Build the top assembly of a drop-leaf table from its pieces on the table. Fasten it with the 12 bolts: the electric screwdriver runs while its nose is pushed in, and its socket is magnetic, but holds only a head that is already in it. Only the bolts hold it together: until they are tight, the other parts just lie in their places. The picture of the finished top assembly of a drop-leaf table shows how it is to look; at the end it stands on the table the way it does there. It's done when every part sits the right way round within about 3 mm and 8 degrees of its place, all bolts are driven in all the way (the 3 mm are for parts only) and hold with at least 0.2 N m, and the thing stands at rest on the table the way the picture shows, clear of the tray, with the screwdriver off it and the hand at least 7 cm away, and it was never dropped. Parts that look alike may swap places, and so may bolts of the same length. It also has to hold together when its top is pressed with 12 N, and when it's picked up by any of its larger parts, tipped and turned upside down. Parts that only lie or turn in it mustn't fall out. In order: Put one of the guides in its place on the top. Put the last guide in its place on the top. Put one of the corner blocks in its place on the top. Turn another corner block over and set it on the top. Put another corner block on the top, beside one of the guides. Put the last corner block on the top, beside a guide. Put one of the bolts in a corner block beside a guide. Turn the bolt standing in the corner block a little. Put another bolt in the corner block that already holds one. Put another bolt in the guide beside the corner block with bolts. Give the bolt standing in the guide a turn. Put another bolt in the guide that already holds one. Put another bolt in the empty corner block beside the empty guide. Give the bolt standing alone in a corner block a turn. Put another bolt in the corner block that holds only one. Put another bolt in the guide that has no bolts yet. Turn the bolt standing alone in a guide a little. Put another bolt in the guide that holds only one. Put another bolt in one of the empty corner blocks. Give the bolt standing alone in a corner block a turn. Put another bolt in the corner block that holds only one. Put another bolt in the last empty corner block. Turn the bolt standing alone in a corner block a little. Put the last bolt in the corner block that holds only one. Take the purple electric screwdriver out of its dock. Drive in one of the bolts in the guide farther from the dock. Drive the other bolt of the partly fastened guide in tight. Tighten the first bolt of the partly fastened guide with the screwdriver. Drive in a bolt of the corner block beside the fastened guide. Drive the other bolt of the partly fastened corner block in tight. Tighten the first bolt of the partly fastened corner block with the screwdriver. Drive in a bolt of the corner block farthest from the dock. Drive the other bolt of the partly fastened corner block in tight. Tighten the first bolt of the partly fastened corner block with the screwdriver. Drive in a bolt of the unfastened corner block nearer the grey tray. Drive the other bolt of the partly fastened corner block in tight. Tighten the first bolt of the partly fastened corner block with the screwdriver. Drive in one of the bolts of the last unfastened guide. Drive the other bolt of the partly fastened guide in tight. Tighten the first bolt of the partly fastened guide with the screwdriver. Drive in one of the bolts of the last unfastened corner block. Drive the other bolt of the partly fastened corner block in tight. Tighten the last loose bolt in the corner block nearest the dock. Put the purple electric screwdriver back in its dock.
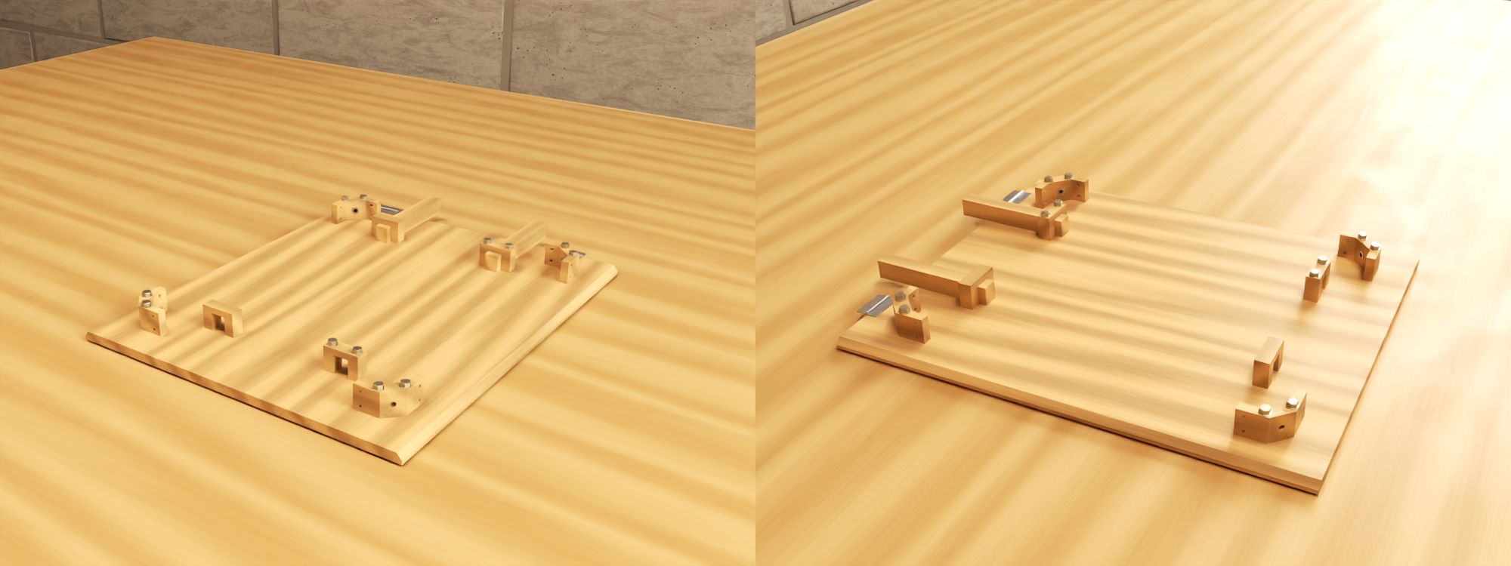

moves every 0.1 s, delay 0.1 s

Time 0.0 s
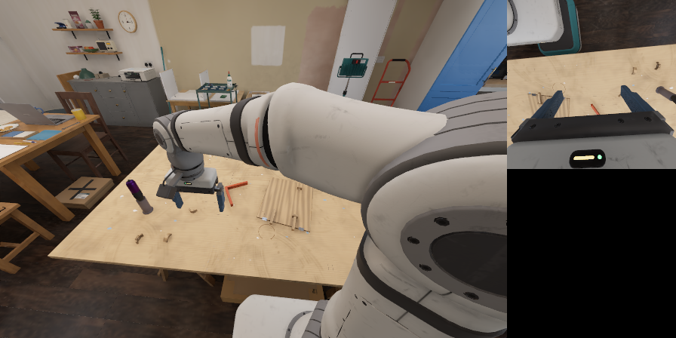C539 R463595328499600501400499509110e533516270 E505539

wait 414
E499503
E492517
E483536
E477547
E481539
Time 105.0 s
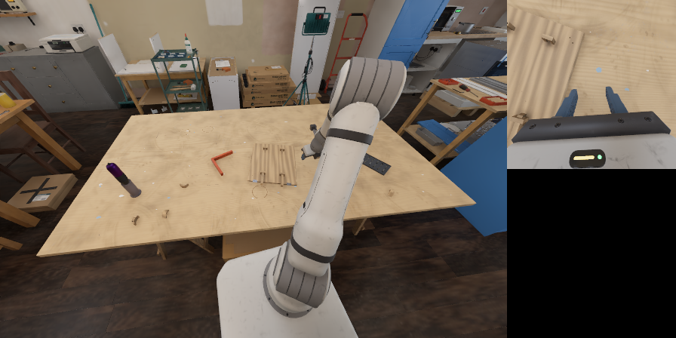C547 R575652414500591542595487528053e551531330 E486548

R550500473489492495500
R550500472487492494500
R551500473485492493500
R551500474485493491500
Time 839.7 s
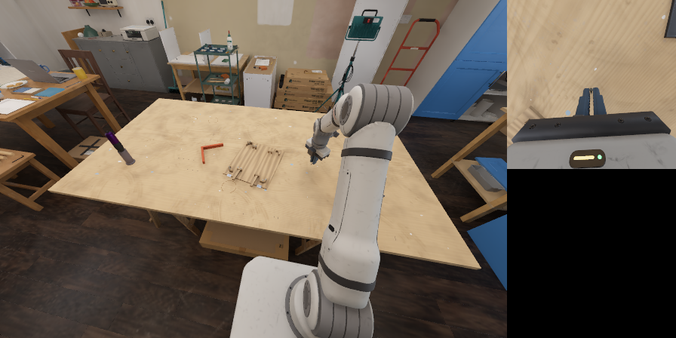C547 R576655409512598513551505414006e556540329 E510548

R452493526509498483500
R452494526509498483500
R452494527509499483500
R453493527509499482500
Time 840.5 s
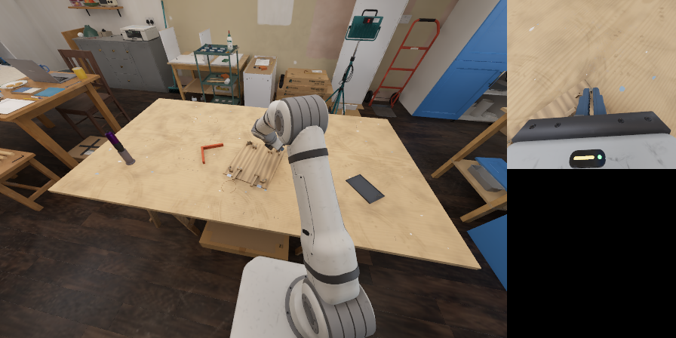C547 R538650430554577535556499417006e524550337 E510548

R491511506502500496500
R497507502
hold
hold
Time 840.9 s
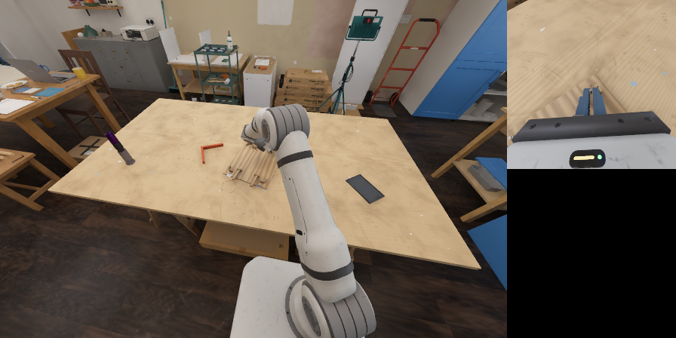C547 R532654433559571538556497417006e519556340 E510548

hold
hold
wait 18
R501497500
R502488499
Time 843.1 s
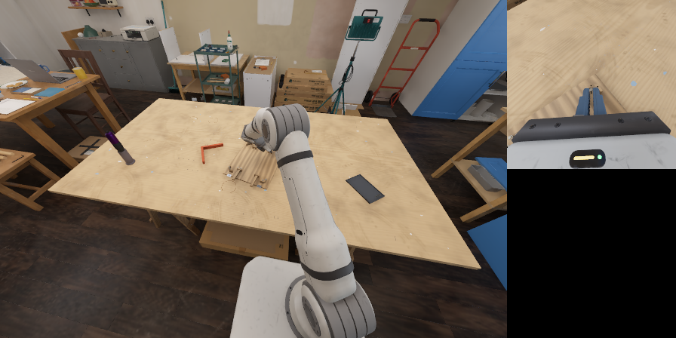C547 R532654433559571538556497417006e519556340 E510548

R509484495498500503500
R523488486496500509500
R537497480494501514500
R544503476492501516500
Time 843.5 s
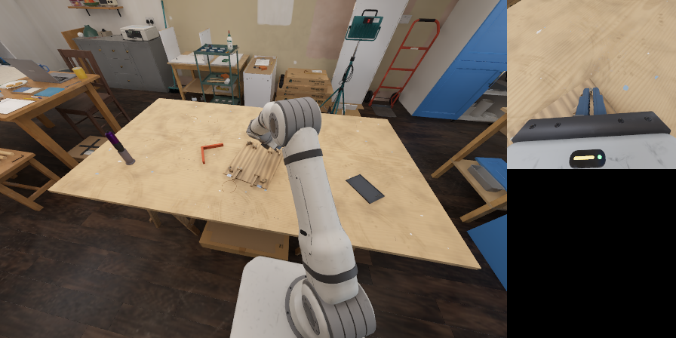C547 R538649429553577535556499417006e523551337 E510548

R546506475491502517500
R546506475492502517500
R546506475492502517500
R546506475491501517500
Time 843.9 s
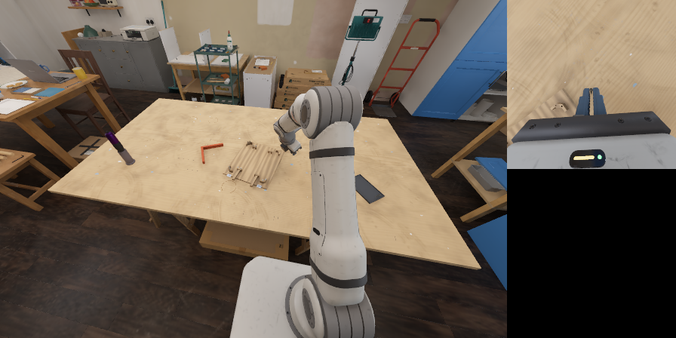C547 R557651420534591525554503416006e538542332 E510548

R546505475491501517500
R545505474491502517500
R544504473491502517500
R545504473491502516500
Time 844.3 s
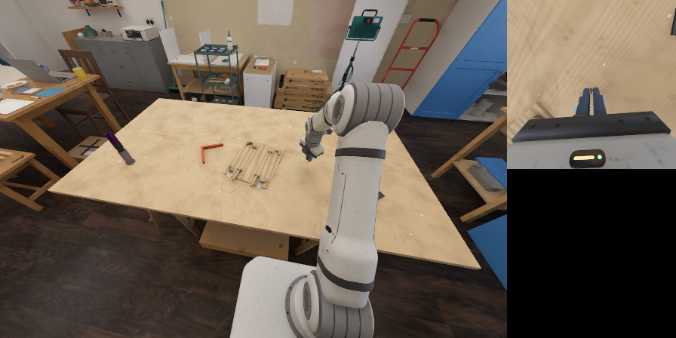C547 R576654409512598513551505414006e554540329 E510548

R546504474491501516500
R546504474491501516500
R545504474490502517500
R545504474490502516500
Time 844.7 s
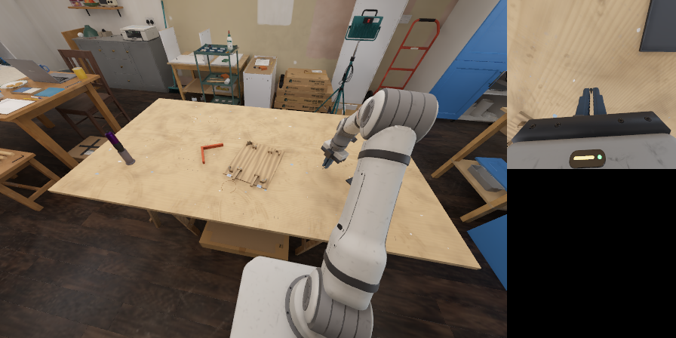C547 R594656398489599500548506413006e569543328 E510548

R546504474490502516500
R547504474490501516500
R547503474490501516500
R546503475490502516500
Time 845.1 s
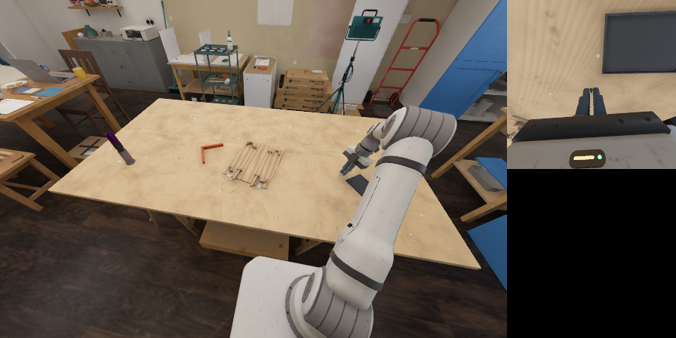C547 R613657388467593487545504411006e586552328 E510548

R544503476490502515500
R540504478491501514500
R533505482493501511500
R524506487495501508500
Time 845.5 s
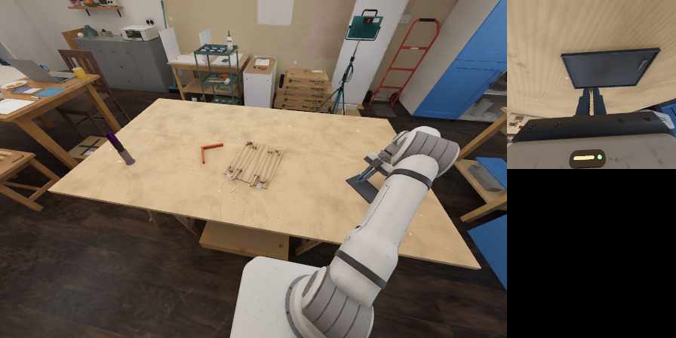C547 R631659379448582477543502410006e603569329 E510548

R515506491496500505500
R510508494497500503500
R507509496498500502500
R504511498
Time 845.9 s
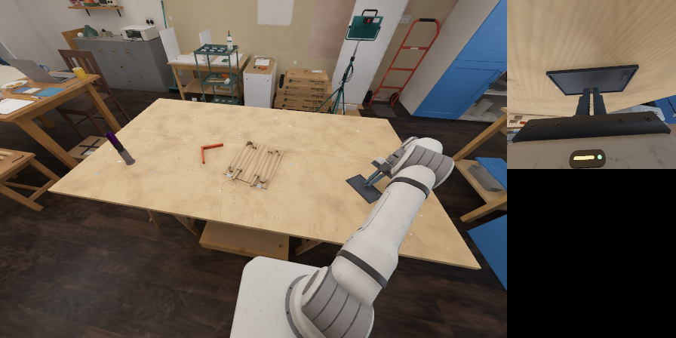C547 R636661375442577474542500409006e610580329 E510548

R501510499
R500506500500500500500
hold
hold
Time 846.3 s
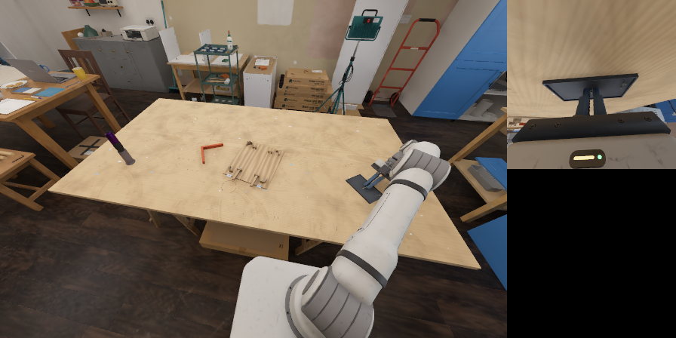C547 R638665375441576473542500409006e611583329 E510548

hold
R500500500500500500514
R500500500500500500505
hold
hold
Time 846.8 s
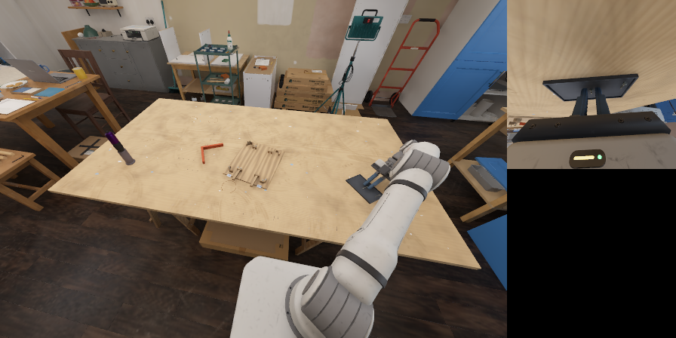C547 R638665375441576473542500409018e611584329 E510548

hold
hold
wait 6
R500497500
R500489500
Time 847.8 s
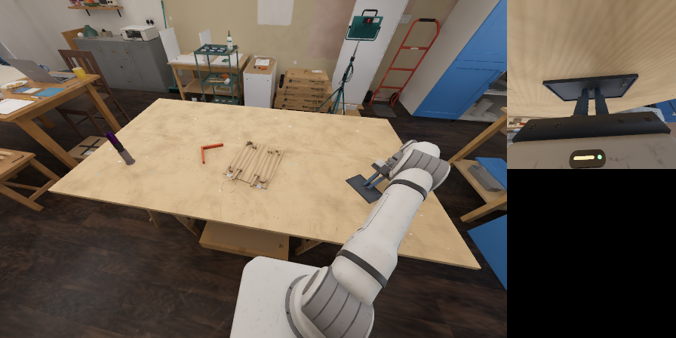C547 R638665375441576473542500409011e611584329 E510548

R499481500500500500504
R499476499
R500481499
R501496500500500500497
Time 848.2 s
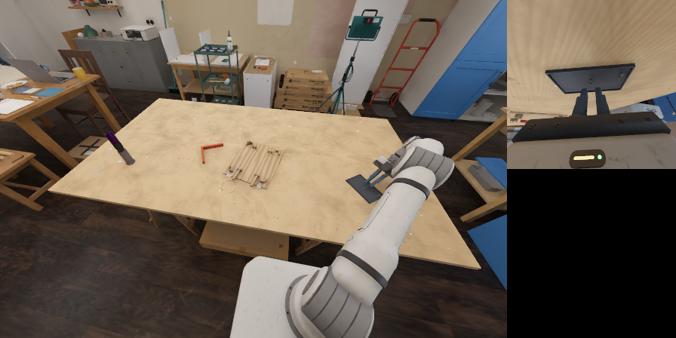C547 R637658375441576473542500409015e610580328 E510548

R500507500
R500508500
hold
hold
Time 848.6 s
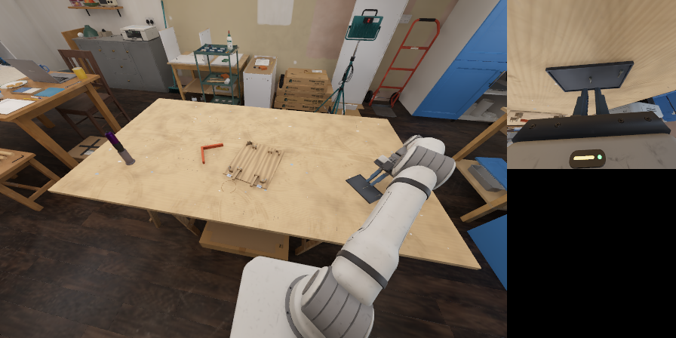C547 R637658375441576473542500409012e610580328 E510548

hold
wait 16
R499503500
R499508500500501500500
R499512500500502500500
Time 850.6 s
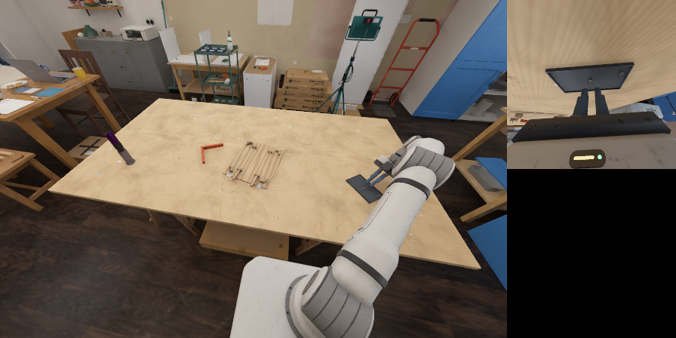C547 R637659375441576473542500409012e610580328 E510548

R500511499
R500509499
R500507500
R500506500
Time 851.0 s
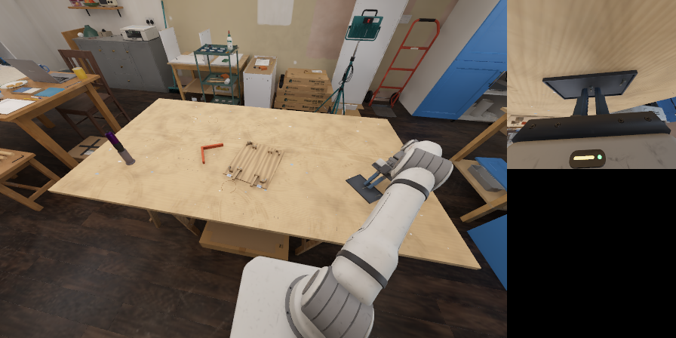C547 R637663375441576474540500408012e611582329 E510548

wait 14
R500501500500500500488
hold
hold
hold
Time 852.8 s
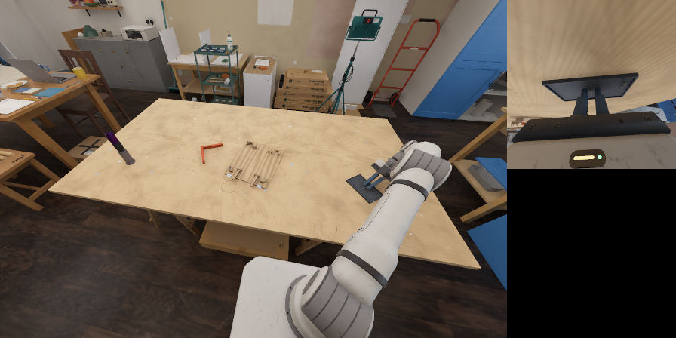C547 R637665375441576474540500408010e611583329 E510548

hold
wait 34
R499498500
R498490501
R492483504502500497500
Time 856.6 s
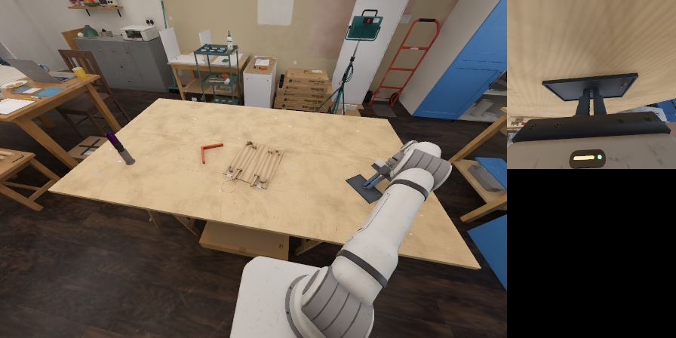C547 R637665375441576474540500408006e611583329 E510548

R477483512505499492500
R463488520508499487500
R455494525510498485500
R454496526510498484500
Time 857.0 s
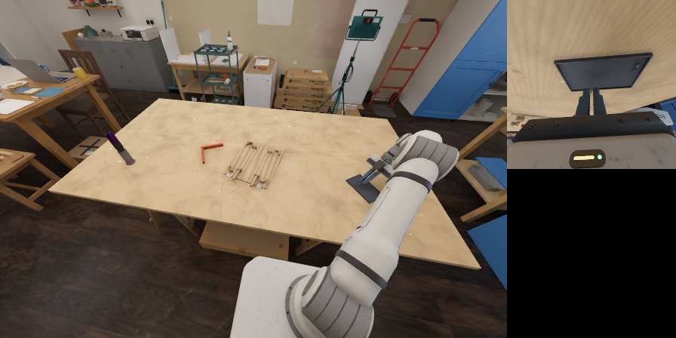C547 R629659379449583478541502409006e603569329 E510548

R453497526510498483500
R453497526511498483500
R453497525511498483500
R453497526510499484500
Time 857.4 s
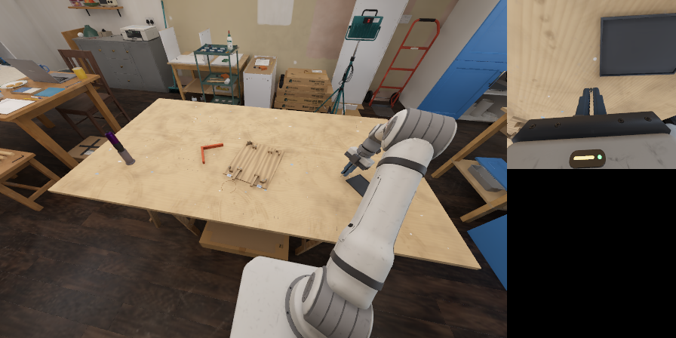C547 R612658389468594488544504410006e586552328 E510548

R452496527509498483500
R453496527509498483500
R453495527510498483500
R453495527510498484500
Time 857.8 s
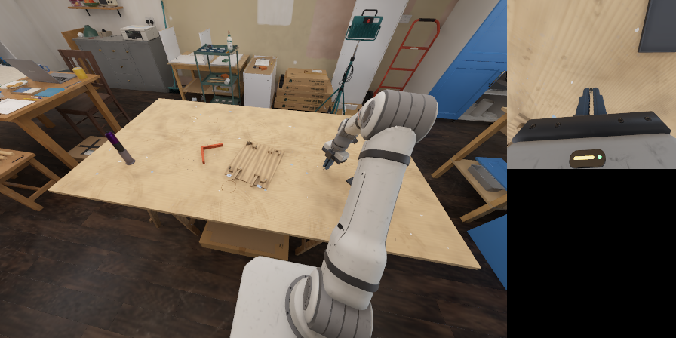C547 R591656401494600502548505412006e568543328 E510548

R453494527510498483500
R453495526509498483500
R453494526509498483500
R452495526509498483500
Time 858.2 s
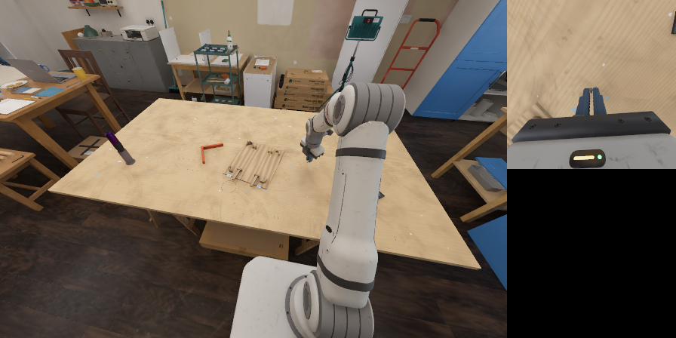C547 R571654412517597516552505414006e552540329 E510548

R452495527509498482500
R453495527508499482500
R453493527508499482500
R455495525508498483500
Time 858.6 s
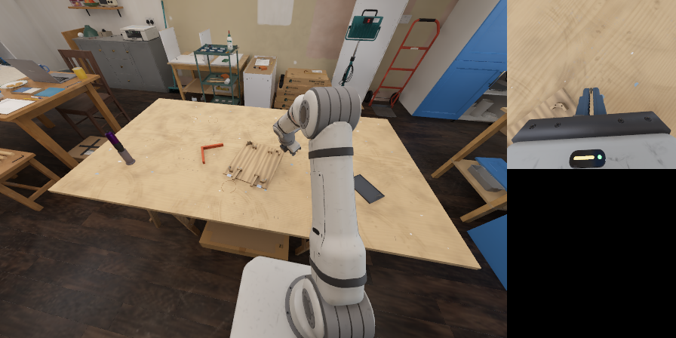C547 R552652422540588527555501416006e536544333 E510548

R459498522508498485500
R467502518506499488500
R479508512504500492500
R489511506502500496500
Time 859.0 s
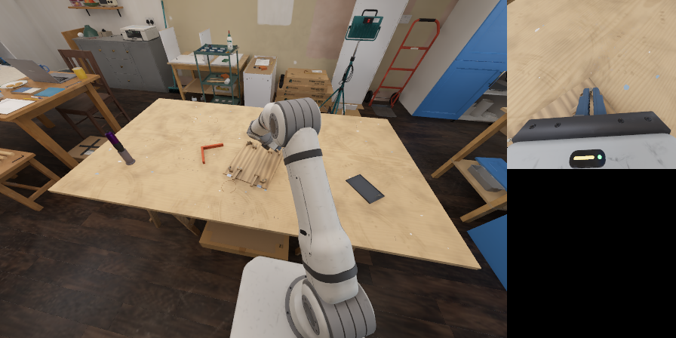C547 R537651430555576536556498417006e522552338 E510548

R496508502
hold
hold
hold
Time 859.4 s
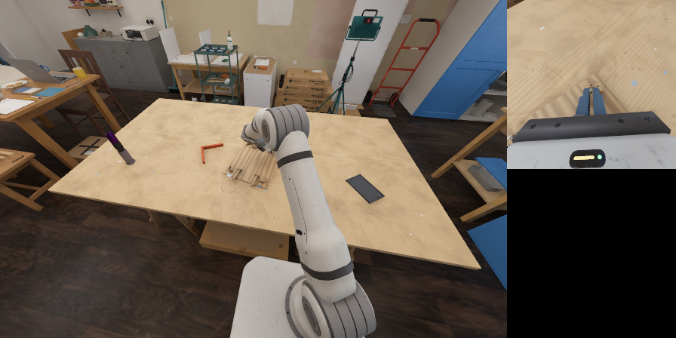C547 R532654433559572537556497417006e519556340 E510548

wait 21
R501500500
R504500502499501499500
R506500504
R508500505498502498500
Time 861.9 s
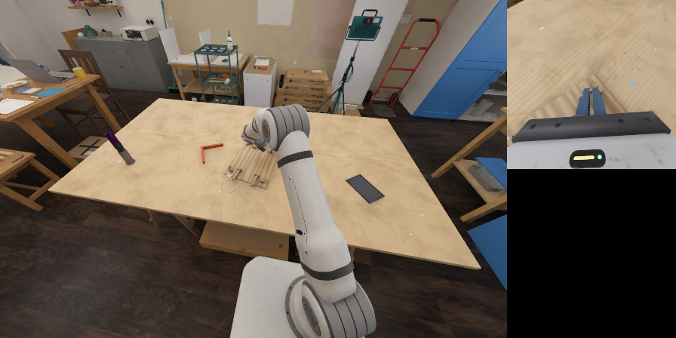C547 R533654433559572537556497417006e519557340 E510548

R508500505498503498500
R507500505
R505500504499502499500
hold
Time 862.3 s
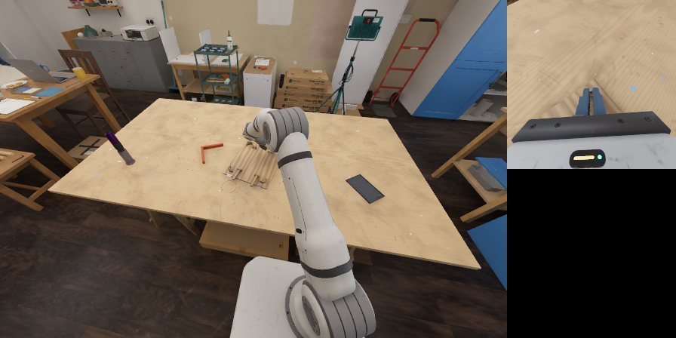C547 R536654435562571533553493415006e520560342 E510548

R500501500
R500502500
R500503500
R500503500
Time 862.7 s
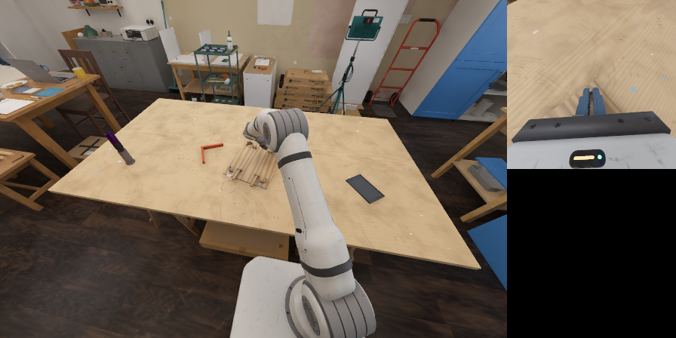C547 R536654436563571532552493415006e520561343 E510548

R500502499
R499501499
R499502500
R500503500
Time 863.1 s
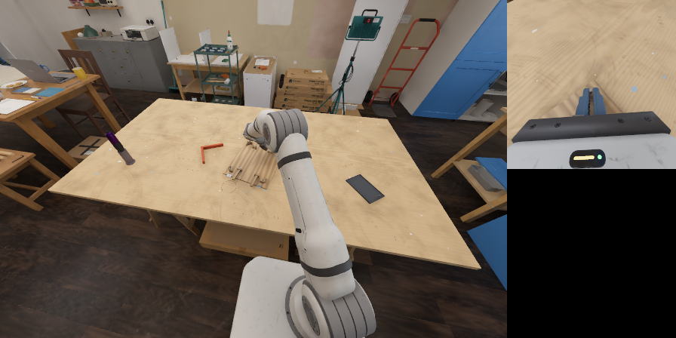C547 R536655436563571532552493415006e520561343 E510548

hold
R500501500
hold
hold
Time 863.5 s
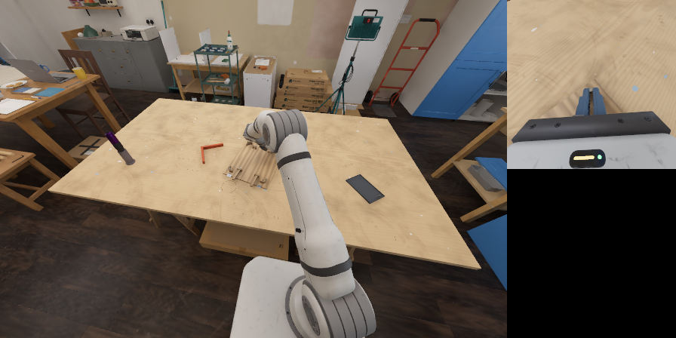C547 R536656436563571532552493415006e520562344 E510548

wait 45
R500500500
R500502500500500500514
R500503500500500500507
hold
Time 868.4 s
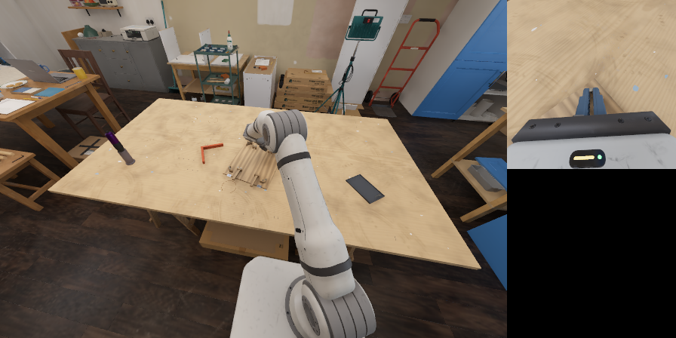C547 R536657436563571532552493415006e520562344 E510548

hold
hold
R500498500
R501495500
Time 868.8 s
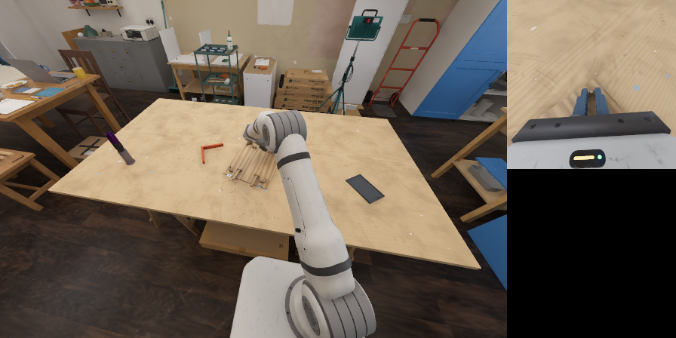C547 R536657436563571532552493415013e520562344 E510548

R501493499499500502500
R500494499497499504500
R500496500495499509500
R499499500493499513500
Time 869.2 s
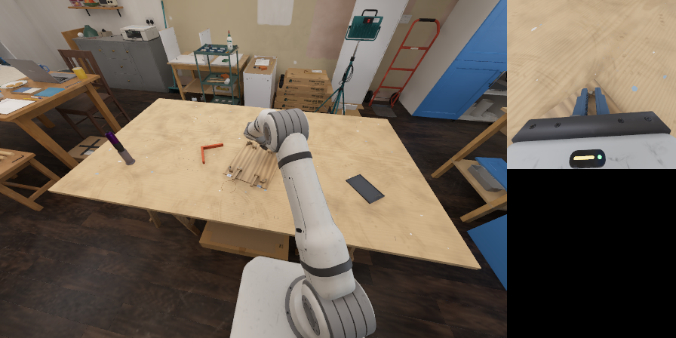C547 R536656436561572532552493415013e521560343 E510548

R500500500492500516500
R499501499491499516500
R500501499491499517500
R500500499491499517500
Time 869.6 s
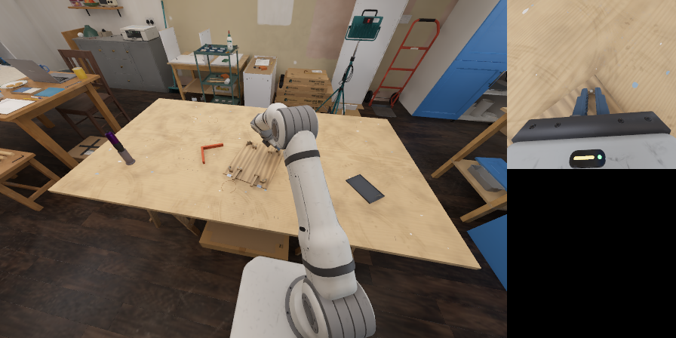C547 R536655436545586523555494417013e526558343 E510548

R500500500491499517500
R499501500491499517500
R499501500491499517500
R500500499491499517500
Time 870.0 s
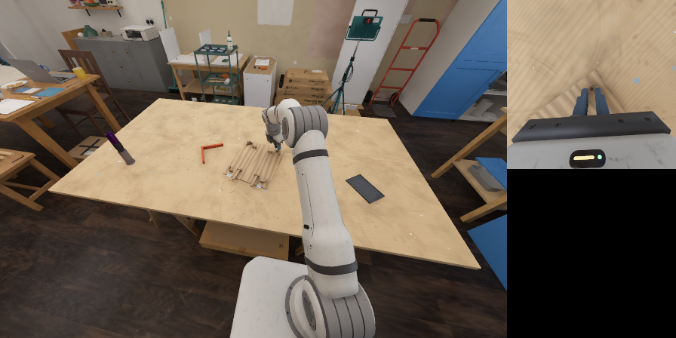C547 R536656436525596514557497418013e533559345 E510548

R500500499492499514500
R500500500494499511500
R500499500496500507500
R500500500498500504500
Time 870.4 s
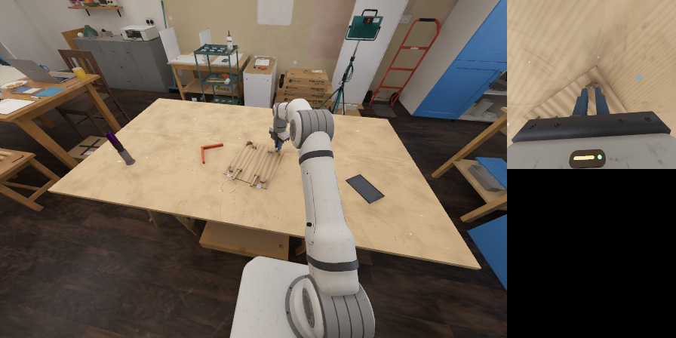C547 R536656436503600502559500419013e539563348 E510548

hold
hold
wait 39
R500501500
R500504499
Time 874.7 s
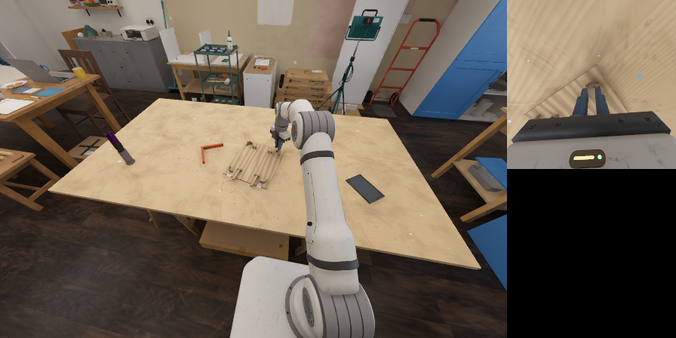C547 R536656436499600500559500419013e540564348 E510548

R500506499
R500507499
R500506499
R500504500
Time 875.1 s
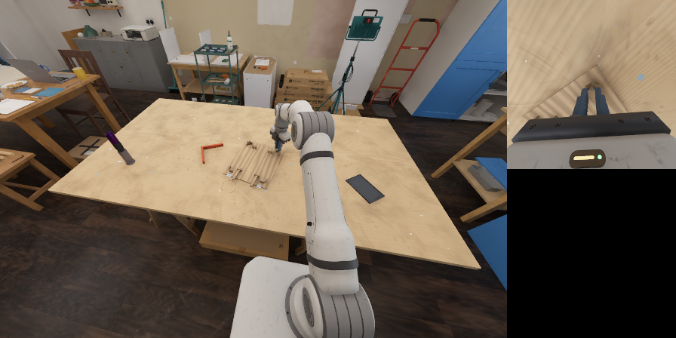C547 R536658436499600500559500419013e540565349 E510548

R500502500
R500501500
R500501499500500500487
hold
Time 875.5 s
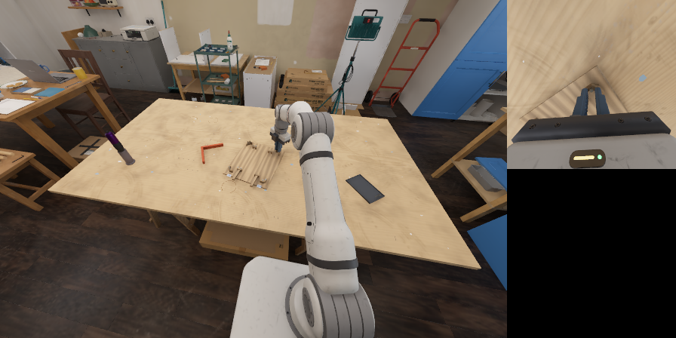C547 R536659435499600500559500419013e540566349 E510548

hold
hold
hold
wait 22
R501500501498500500500
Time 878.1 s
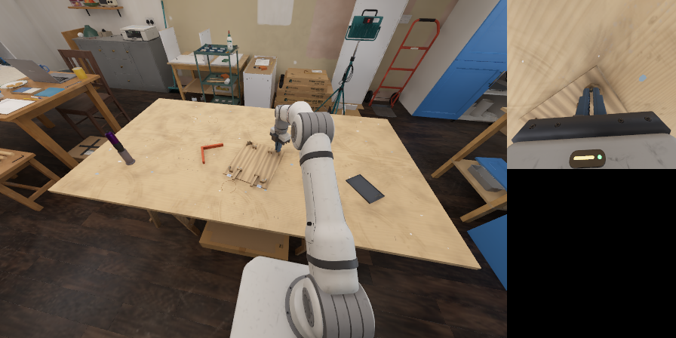C547 R536659435499600500559500419006e540566349 E510548

R502499501494500501500
R502500501494500501500
R501501501
R500501500499500500500
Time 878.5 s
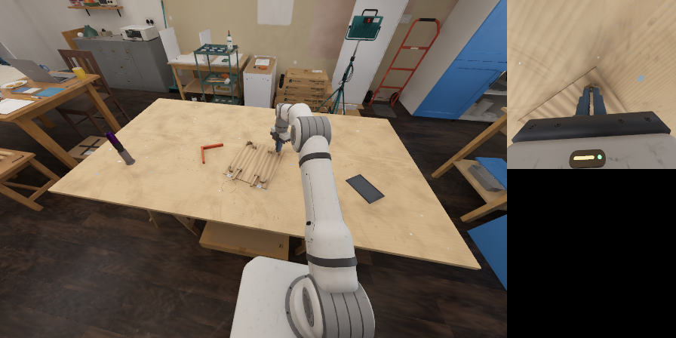C547 R536660436498600494559496419006e540570351 E510548

hold
hold
R499500500
hold
hold
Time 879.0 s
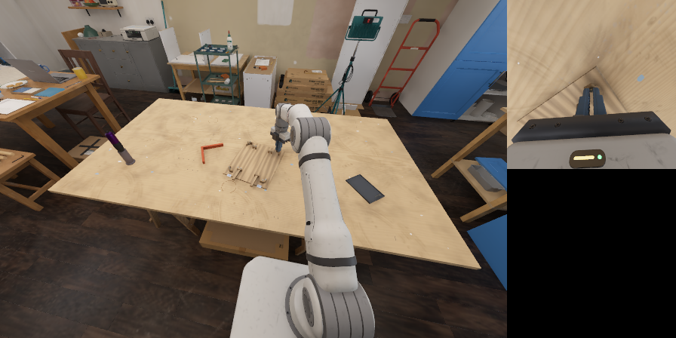C547 R536660436498600493559495419006e540571352 E510548

R499500499
R500500499
hold
R501500499
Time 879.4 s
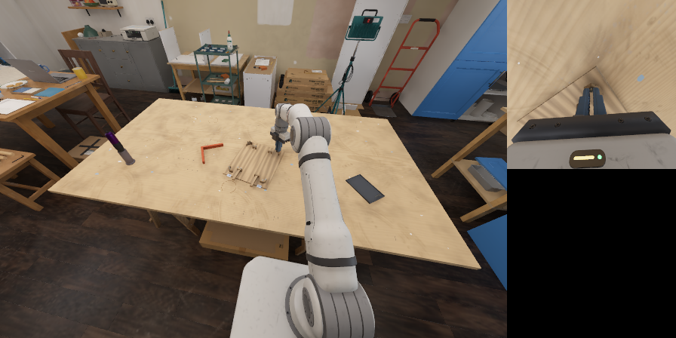C547 R536660436499600493559495419006e540570351 E510548

R501500500
hold
R500500501
hold
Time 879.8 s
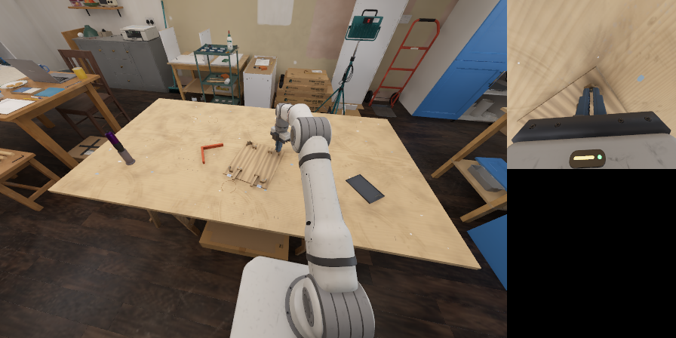C547 R536660436498600493559496419006e540571352 E510548

R499500501
R498501500
hold
R499501499
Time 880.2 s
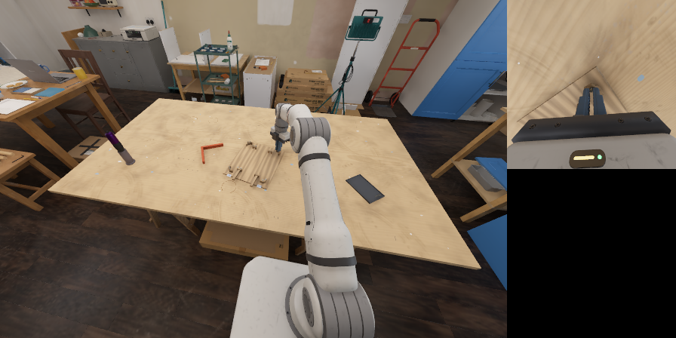C547 R536660436499600493559495419006e540571352 E510548

R500501498
R501501498
R501500499
R502500500
